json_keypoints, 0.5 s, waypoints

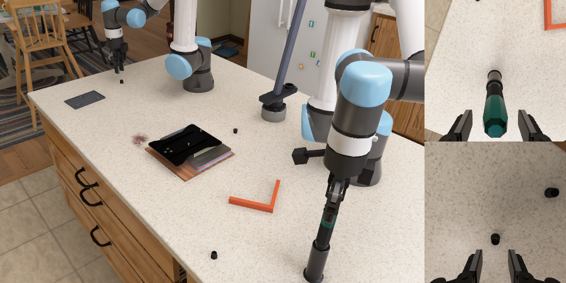R 326 -681 81, -1 0 -100, -87 -50 0, 32. L 494 568 236, 0 0 -100, -90 -43 0, 56. Camera 1036 817 761, -54 -62 -57, -76 65 1
{"right": {"points": [326.8, -681.1, 200.6, 348.8, -667.5, 80.6, 303.6, -693.6, 80.7]}, "left": {"points": [494.0, 568.5, 355.7, 459.5, 551.7, 235.9, 527.8, 584.2, 235.6]}}

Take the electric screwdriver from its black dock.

{"right": {"points": [326.7, -681.1, 200.7, 348.8, -667.5, 80.7, 303.6, -693.6, 80.8]}, "left": {"points": [493.0, 569.0, 318.7, 458.9, 552.4, 198.8, 527.1, 585.0, 198.7]}}
